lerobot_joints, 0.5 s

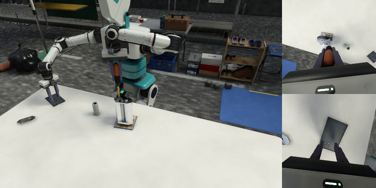R joints 74 56 -85 87 -99 81 121, 496 -354 45, 0 0 -100, -100 1 0, 46. L joints 124 46 -97 105 -63 101 -82, 404 206 336, 0 -1 -100, 62 -79 0, 29. Torso joints 338. Base. Camera 1114 838 887, -68 -45 -58, -54 84 -2
{"right_j1.pos": 73.9, "right_j2.pos": 56.4, "right_j3.pos": -84.8, "right_j4.pos": 87.1, "right_j5.pos": -98.6, "right_j6.pos": 81.1, "right_j7.pos": 121.5, "right_grip.pos": 36, "left_j1.pos": 123.8, "left_j2.pos": 46.1, "left_j3.pos": -96.9, "left_j4.pos": 104.6, "left_j5.pos": -62.5, "left_j6.pos": 101.1, "left_j7.pos": -82.4, "left_grip.pos": 23, "t1.pos": 337.8, "forward.pos": 0.0, "left.pos": 0.0, "turn_left.pos": 0.0}

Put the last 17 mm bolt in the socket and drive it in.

{"right_j1.pos": 73.8, "right_j2.pos": 56.4, "right_j3.pos": -84.8, "right_j4.pos": 87.1, "right_j5.pos": -98.6, "right_j6.pos": 81.1, "right_j7.pos": 121.5, "right_grip.pos": 36, "left_j1.pos": 124.9, "left_j2.pos": 45.3, "left_j3.pos": -96.0, "left_j4.pos": 102.7, "left_j5.pos": -61.4, "left_j6.pos": 102.9, "left_j7.pos": -82.7, "left_grip.pos": 15, "t1.pos": 338.1, "forward.pos": -0.2, "left.pos": 0.0, "turn_left.pos": 0.0}
